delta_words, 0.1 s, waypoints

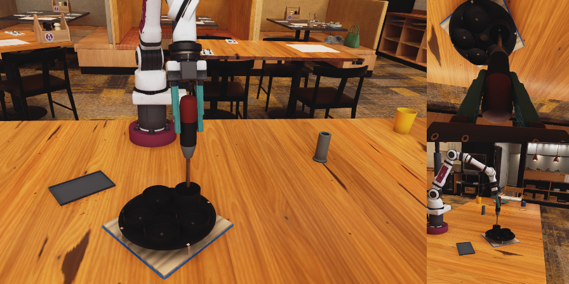R -40 280 644, 8 95 -31, 97 -1 23, 37. Camera 519, 2 44 90, 100 -4 0

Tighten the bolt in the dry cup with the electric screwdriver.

R down 8 ccw 1 close 10
